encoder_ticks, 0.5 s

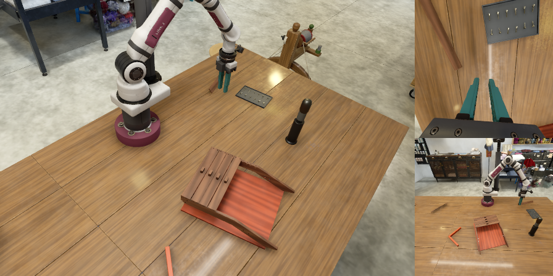R joints -74 34 107 -13 46 160, 114 374 82, 1 -1 -100, 99 -13 2, 22. Camera 682 -484 829, -41 56 -72, 75 65 8
1209,2432,3265,1896,2573,3874,22

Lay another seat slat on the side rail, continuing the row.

1067,2588,2997,1873,2701,3770,22
